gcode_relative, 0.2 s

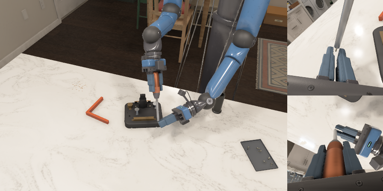R 516 93 983, 34 50 -80, -94 14 -31, 32. L 556 176 861, 92 -31 -23, -39 -70 -60, 10. Base. Camera 1082 658 1674, -49 -55 -68, -75 66 0

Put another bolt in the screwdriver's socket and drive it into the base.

T1 G91 G1 X-1.0 Y-2.9 Z3.3 A-0.2 B0.2 C0.0 S0.0
T2 G91 G1 X-1.3 Y4.7 Z-3.2 A0.3 B0.4 C0.0 S10.0
